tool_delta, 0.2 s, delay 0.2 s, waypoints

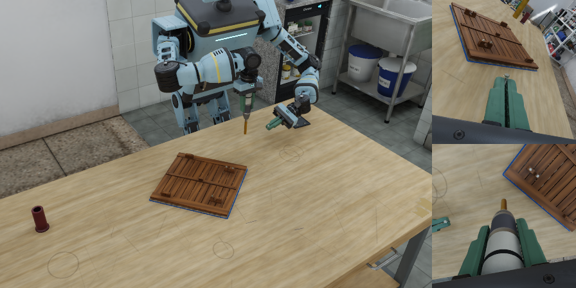R 145 857 1496, 1 100 -1, -82 0 -57, 31. L 263 1022 1613, -78 23 -59, -63 -34 70, 2. Base. Camera 1143, 1 57 82, 100 -3 0

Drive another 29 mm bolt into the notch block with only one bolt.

R478444492500499500470 L524499558496519540498 B500500500
